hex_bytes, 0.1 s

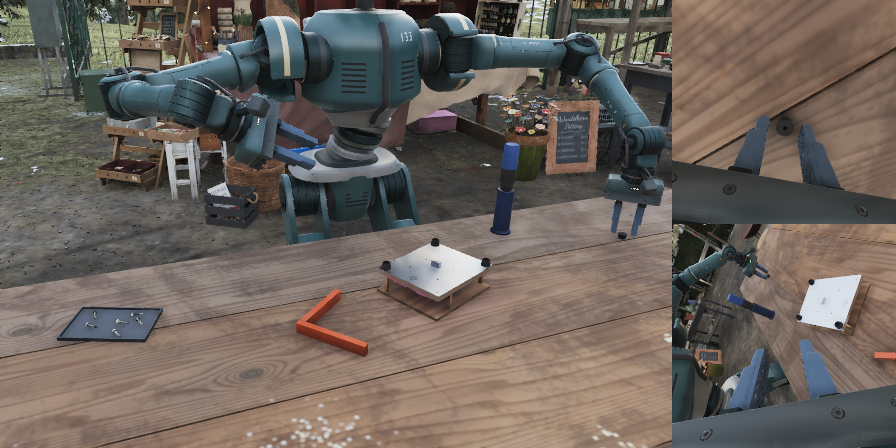R -46 274 914, 83 46 30, -6 63 -78, 33. L 672 531 1175, 0 100 0, -91 0 42, 31. Base. Camera 557, 0 41 91, 100 0 0

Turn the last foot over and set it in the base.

8527AB8EE86E8707F9B017FF80681380680D801E61800800800
